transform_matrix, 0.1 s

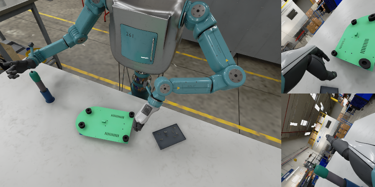R 480 -451 956, 36 88 31, 93 -37 -2, 0, tips 64 96 79, 23 81 105, 4 84 111. L 467 168 853, 0 0 -100, -96 26 0, 29, tips 15 -17 124, 16 -77 126, 7 -44 74. Base. Camera 795 252 1490, -61 -19 -77, -37 92 7
right matrix: -0.093 0.929 0.357 0.480 -0.292 -0.368 0.883 -0.451 0.952 -0.022 0.305 0.956; gripper: 0.000; thumb: 0.064 0.096 0.079; index: 0.023 0.081 0.105; middle: 0.004 0.084 0.111
left matrix: -0.264 -0.964 0.005 0.467 -0.965 0.264 0.000 0.168 -0.001 -0.004 -1.000 0.853; gripper: 0.029; thumb: 0.015 -0.017 0.124; index: 0.016 -0.077 0.126; middle: 0.007 -0.044 0.074
base: 0.000 0.000 0.000

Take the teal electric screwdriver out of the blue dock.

right matrix: -0.124 0.939 0.320 0.466 -0.369 -0.342 0.864 -0.436 0.921 -0.011 0.389 0.944; middle: 0.005 0.084 0.111
left matrix: -0.264 -0.965 0.005 0.467 -0.965 0.264 0.000 0.168 -0.001 -0.005 -1.000 0.853; gripper: 0.028; index: 0.016 -0.076 0.126
